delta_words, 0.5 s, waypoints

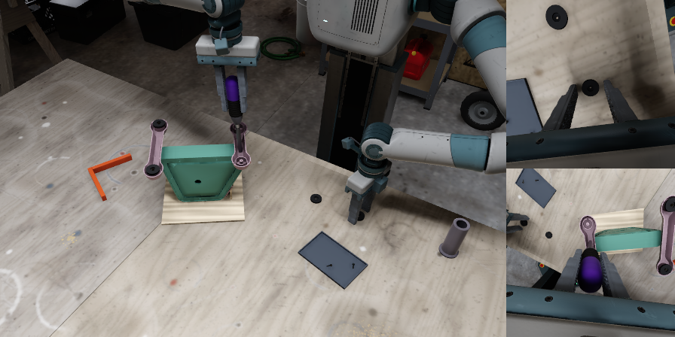R -41 649 875, 7 100 -3, -98 8 20, 33. L 292 962 812, 0 100 1, 71 0 71, 50. Base. Camera 976, 0 70 72, 100 0 0

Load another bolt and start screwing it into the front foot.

R down 1 near 1 tipaway 0 close 33 L left 22 up 36 away 7 ccw 4 tipleft 4 open 30 B500500500
